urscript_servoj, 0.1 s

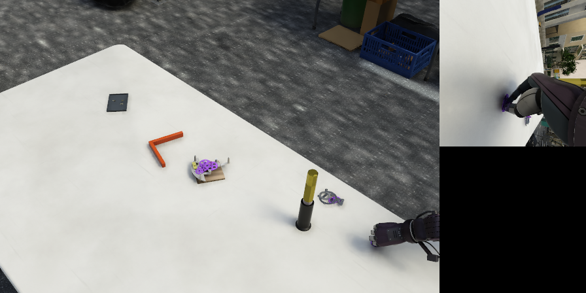R joints 2 10 48 78 -28 -48 -4, 270 -562 16, -41 -39 -82, 72 -69 -3, 0, tips 12 32 105, 14 47 106, 5 37 59, -8 34 52, -18 34 47. Torso joints 771. Base. Camera 1250 -395 1164, -59 -46 -66, -61 79 1
servoj([0.0329, 0.1665, 0.8451, 1.3528, -0.4813, -0.8377, -0.0719])
rq_move(255)
set_thumb([0.012, 0.032, 0.105])
set_index([0.014, 0.047, 0.106])
set_middle([0.005, 0.037, 0.059])
set_ring([-0.008, 0.034, 0.052])
set_little([-0.018, 0.034, 0.047])
set_torso([0.771])
set_base([0.000, 0.000, 0.0000])

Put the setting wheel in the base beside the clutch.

servoj([0.0334, 0.1732, 0.8575, 1.3619, -0.4330, -0.8551, -0.0812])
set_thumb([0.013, 0.037, 0.103])
set_index([0.014, 0.043, 0.104])
set_middle([0.005, 0.037, 0.058])
set_ring([-0.008, 0.035, 0.052])
set_base([0.000, 0.000, -0.0001])
